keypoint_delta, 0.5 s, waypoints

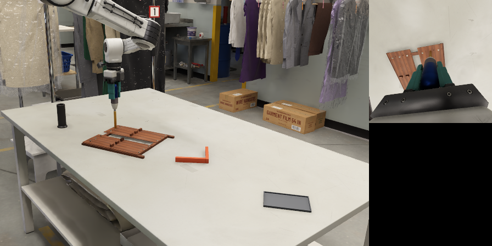R -312 468 1778, 0 100 0, 42 0 91, 34. Base. Camera 644, 1 32 95, 100 -3 0

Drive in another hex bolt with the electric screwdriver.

R500506500513501529484501468 B500500500
